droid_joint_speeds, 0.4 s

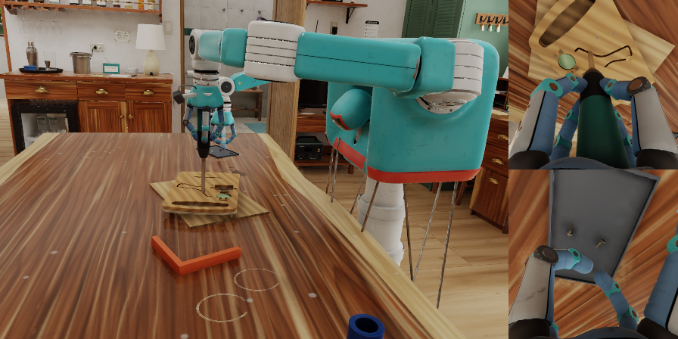R joints 33 83 -44 93 -93 75 15, 410 -519 795, 0 3 -100, -100 -3 0, 7, tips 0 -10 111, 96 0 109, 0 10 111, -92 0 112. L joints 95 22 -74 77 -86 86 75, 477 -17 941, 2 -7 -100, 100 3 2, 21, tips 0 18 122, 17 0 122, 0 -17 122, -17 0 122. Torso joints 393. Base. Camera 477 953 1166, -12 -95 -30, -99 12 5

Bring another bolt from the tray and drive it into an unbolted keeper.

[0.00, 0.00, 0.00, 0.00, 0.00, 0.00, 0.00, 0.94, 0.000, 0.000, 0.000, 0.000, 0.000, 0.000, 0.000, 0.000, 0.000, 0.000, 0.000, 0.000, 0.00, 0.00, 0.00, 0.00, 0.00, 0.00, 0.00, 0.96, 0.000, 0.000, 0.000, 0.000, 0.000, 0.000, 0.000, 0.000, 0.000, 0.000, 0.000, 0.000, 0.000, 0.000, 0.000, 0.000]
